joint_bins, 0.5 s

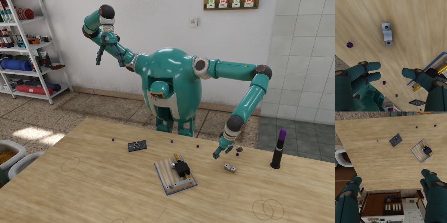R joints -26 146 87 97 -52 100 151, 344 -160 542, 26 0 -96, 0 100 0, 126, tips 0 -75 146, 12 74 147, -12 74 147. L joints 53 94 -67 104 -71 66 -12, 347 414 88, -13 -25 -96, 88 -47 0, 40, tips 0 29 129, 12 -28 130, -12 -28 130. Torso joints 476. Base. Camera 1221 555 906, -77 -37 -53, -38 92 -9

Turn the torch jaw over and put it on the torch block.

128 128 128 128 128 128 128 255 128 128 128 128 128 128 128 128 128 111 113 123 86 142 114 111 81 128 128 128 128 128 128 128 128 128 128 128 128 128
